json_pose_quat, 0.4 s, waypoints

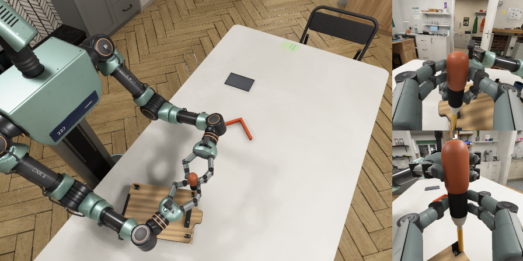R 606 23 208, 19 98 -1, 98 -19 -1, 22, tips 0 -19 145, 12 20 146, -12 20 146. L 606 35 257, 15 -99 -1, -99 -15 0, 27, tips 0 22 144, 12 -22 146, -12 -22 146. Base. Camera 833 -250 1088, -32 46 -83, 86 51 -5
{"right": {"position": [0.606, 0.023, 0.208], "rotation": [0.450, -0.550, -0.449, -0.542], "gripper": 0.022, "thumb": [0.000, -0.019, 0.145], "index": [0.012, 0.020, 0.146], "middle": [-0.012, 0.020, 0.146]}, "left": {"position": [0.606, 0.035, 0.257], "rotation": [0.460, 0.540, -0.461, 0.533], "gripper": 0.027, "thumb": [0.000, 0.022, 0.144], "index": [0.012, -0.022, 0.146], "middle": [-0.012, -0.022, 0.146]}, "base": [0.000, 0.000, 0.000]}

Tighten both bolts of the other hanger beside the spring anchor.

{"right": {"position": [0.606, 0.022, 0.208], "rotation": [0.450, -0.550, -0.450, -0.541], "gripper": 0.008, "thumb": [0.000, 0.012, 0.127], "index": [0.012, -0.007, 0.134], "middle": [-0.012, -0.006, 0.135]}, "left": {"position": [0.606, 0.035, 0.256], "rotation": [0.460, 0.540, -0.462, 0.532], "gripper": 0.012, "thumb": [0.000, -0.007, 0.131], "index": [0.012, 0.004, 0.134], "middle": [-0.012, 0.004, 0.134]}}
